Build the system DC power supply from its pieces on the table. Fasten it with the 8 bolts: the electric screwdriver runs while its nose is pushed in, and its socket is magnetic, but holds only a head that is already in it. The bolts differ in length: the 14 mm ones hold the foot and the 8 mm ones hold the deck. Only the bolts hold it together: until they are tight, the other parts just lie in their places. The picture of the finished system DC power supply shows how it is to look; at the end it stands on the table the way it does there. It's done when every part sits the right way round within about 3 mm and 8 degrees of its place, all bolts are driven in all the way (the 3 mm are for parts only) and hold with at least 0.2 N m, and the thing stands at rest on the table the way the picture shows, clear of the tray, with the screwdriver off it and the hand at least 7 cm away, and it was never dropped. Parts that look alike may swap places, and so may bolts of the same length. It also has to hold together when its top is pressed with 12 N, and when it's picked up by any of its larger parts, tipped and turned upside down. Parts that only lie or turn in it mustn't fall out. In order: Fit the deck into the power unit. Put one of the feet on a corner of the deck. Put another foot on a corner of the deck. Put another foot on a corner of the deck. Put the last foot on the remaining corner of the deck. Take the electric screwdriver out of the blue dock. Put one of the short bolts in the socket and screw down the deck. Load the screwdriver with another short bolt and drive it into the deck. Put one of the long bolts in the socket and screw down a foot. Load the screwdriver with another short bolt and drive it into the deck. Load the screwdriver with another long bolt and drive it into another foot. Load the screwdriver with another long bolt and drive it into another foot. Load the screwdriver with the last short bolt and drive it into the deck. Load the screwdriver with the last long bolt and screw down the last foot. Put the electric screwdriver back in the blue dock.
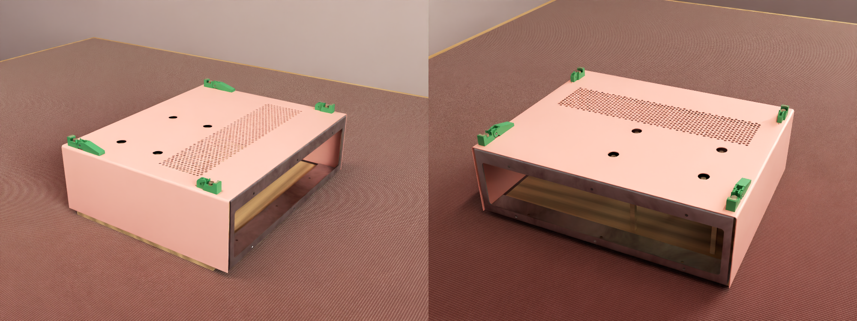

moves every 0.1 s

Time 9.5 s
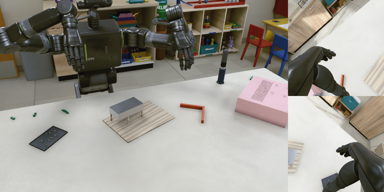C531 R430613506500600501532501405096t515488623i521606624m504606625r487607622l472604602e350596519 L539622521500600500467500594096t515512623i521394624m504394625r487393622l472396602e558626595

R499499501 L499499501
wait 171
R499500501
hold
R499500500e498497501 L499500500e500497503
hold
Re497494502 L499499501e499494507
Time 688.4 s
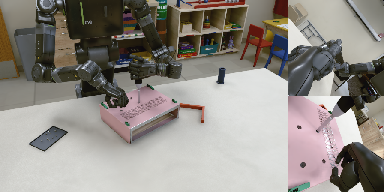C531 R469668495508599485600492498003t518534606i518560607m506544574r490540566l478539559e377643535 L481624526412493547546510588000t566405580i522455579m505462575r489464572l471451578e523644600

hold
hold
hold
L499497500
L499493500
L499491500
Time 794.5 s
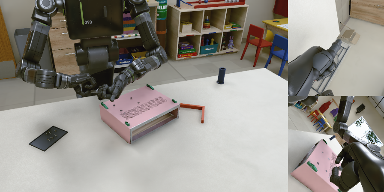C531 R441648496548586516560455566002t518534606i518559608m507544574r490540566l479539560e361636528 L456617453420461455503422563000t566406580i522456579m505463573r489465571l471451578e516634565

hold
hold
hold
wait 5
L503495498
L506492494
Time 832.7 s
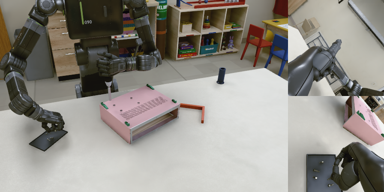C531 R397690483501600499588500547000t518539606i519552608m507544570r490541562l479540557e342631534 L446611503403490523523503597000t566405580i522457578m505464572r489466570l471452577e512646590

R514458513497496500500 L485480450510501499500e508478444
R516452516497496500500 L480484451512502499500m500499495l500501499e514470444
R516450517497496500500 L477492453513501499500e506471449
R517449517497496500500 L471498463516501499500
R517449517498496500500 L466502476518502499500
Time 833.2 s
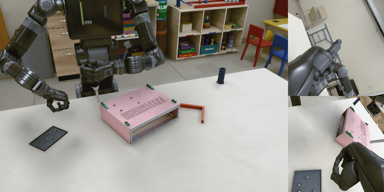C531 R405666490501600493585503553000t518539606i519552608m507544570r490541562l479540557e336627535 L433606480404484524527480594000t566405580i522457578m505464572r489467570l471453577e513634564

R516449517498496500500 L466512493518502499500l500501498
R516450516498496499500e505495488 L473529510515502499500
R517450515497496499500 L481544520512501499500
R519449515497496500500 L486550522509501499500
R518449515497496500500 L489550521506500499500
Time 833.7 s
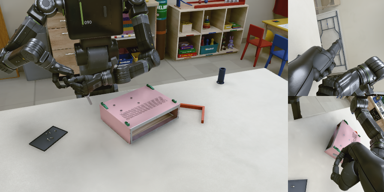C531 R413640497502599488581506559000t518539606i519552608m507544570r490541562l479540557e339623528 L421625485405479523530460586000t566405580i522457578m505464572r489467570l471453577e507638566

R516450516498496500500e507480474 L491548519505501499500
R516449517498496500500e507475472 L493543517504501499500
R517450518497496500500e508471469 L496533514503501499500
R516472514497496500500 L499521510502500499500
R512511505498497500500 L501509505
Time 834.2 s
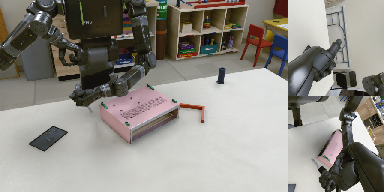C531 R421621504503598483576509564000t518539606i519552608m507544570r490541562l479540557e343613514 L419643491405478523531455584000t566405580i522457578m505464572r489467570l471453577e502643574

R507540497
R503551493
R501546493
R502535495
R502521498
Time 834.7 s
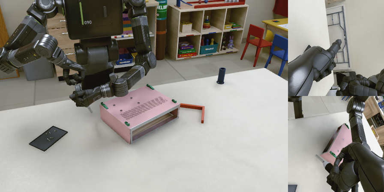C531 R422643501503599483576509564000t518539606i519552608m507544570r490541562l479540557e342620521 L419643491405478523530455584000t566405580i522457578m505464572r489467570l471453577e502644574

R502508500
R501501501
hold
hold
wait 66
L501499500502499499500
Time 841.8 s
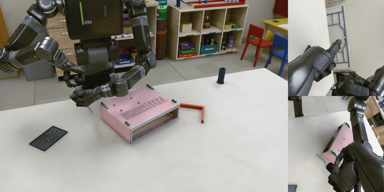C531 R422644501503598483576509564000t518539606i519552608m507544570r490541562l479540557e342621522 L419643491405478523530454584000t566405580i522457578m505464572r489467570l471453577e503644574

L503500498506497499500
L505502494509495498500
L507504491512493497500
L508505488515492497500e513493495
L509505486516491497500
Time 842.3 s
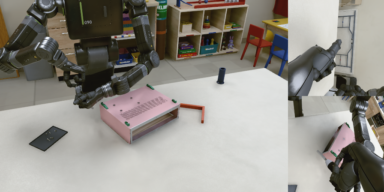C531 R422644501503598483576509564000t518539606i519552608m507544570r490541562l479540557e342621522 L422645486403478508520438575000t566405580i522457578m505464572r489467570l471453577e506642574

R503502505500501499500 L509505484516491497500
R505508513501504498500 L509506484515491496500
R509515524503508496500 L509507484515491496500
R512522533504511495500 L510506484516490496500
R515527538505513494500 L510506484516490497500e508490487
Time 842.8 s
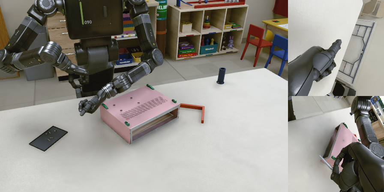C531 R426652511507599487584502555000t518539606i519552608m507544570r490541562l479540557e339625529 L426650477402484486505419558000t566405580i522457578m505464572r489467570l471453577e511638569

R516529540505514493500 L510505485516491497500
R516529540505514493500 L509506486516491497500
R516529540505514493500 L508505487516491497500
R516530539506514493500 L506503489514493497500
R516530538506514493500 L505500492511494498500
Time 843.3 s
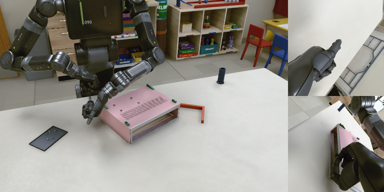C531 R434668531516599494594486531000t518539606i519552608m507544570r490541562l479540557e335634549 L430653469405493469495407536000t566405580i522457578m505464572r489467570l471453577e512634563

R517529534505515493500 L503499496507496498500
R519527527505515494500
R520518508504512495500
R518505482502507497500e518511501 L501499500501500500500
R514496468501503498500
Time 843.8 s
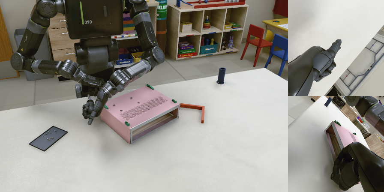C531 R444677535524597497597477511000t518539606i519552608m507544570r490541562l479540557e340640565 L431653468406495467494405532000t566405580i522457578m505464572r489467570l471453577e512633562

R511493468
R507495480
R503497492
hold
hold
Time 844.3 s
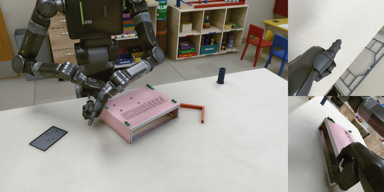C531 R446675528524597498596476511000t518539606i519552608m507544570r490541562l479540557e344641558 L431653468406495467494405531000t566405580i522457578m505464572r489467570l471453577e511633562

hold
hold
hold
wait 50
R501497501t501502499i500498499
R499489503501498501500t501504498i501496498m500500498r499500498l500500499
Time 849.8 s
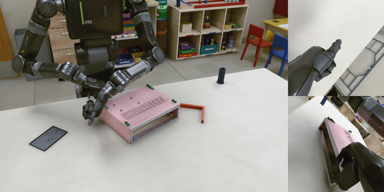C531 R446675528524597498596476511000t518539606i519552608m507544570r490541562l479540557e344641558 L431653468406495467494405531000t566405580i522457578m505464572r489467570l471453577e511633562

R497479505502495501500t501505498m500500497r499500497l500500498
R493468506503492501500
R489463505503491501500m500500497r500501497l500500498
R483474498503492501500m500500497l500501498e489489483
R479491492503494500500i500496497m500500497r500501497l500501498
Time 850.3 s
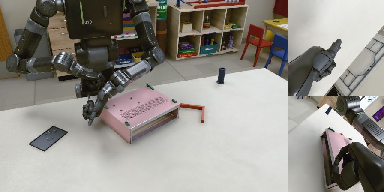C531 R441662530523597504595477521000t518540606i520552608m507544566r490542559l479540554e340637550 L431653468406495467494405531000t566405580i522457578m505464572r489467570l471453577e511633562

R479503489502496500500m500500497l500501498
R482508489501497500500m500501498r500501498l500501498
R483511489501498500500
R484511489501498501500m500501499
R486509490
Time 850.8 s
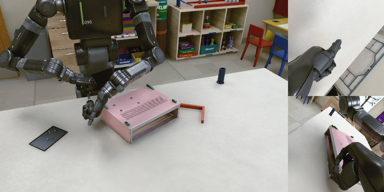C531 R431666524522597508594476526000t518540606i520552608m507545563r490543556l478542551e333632549 L431653468406495467494405531000t566405580i522457578m505464572r489467570l471453577e512634562

R488507491500499500500
R493504496500499500500
hold
hold
hold
hold
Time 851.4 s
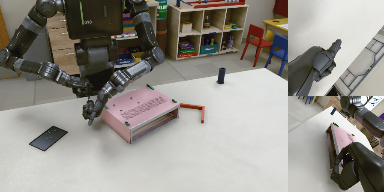C531 R428668521522597509593476527000t518540606i520552608m507545563r490543556l478542551e332631548 L431653468406495467494405531000t566405580i522457578m505464572r489467570l471453577e512634562

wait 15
Ri500496498
hold
hold
hold
hold
Rt500505497
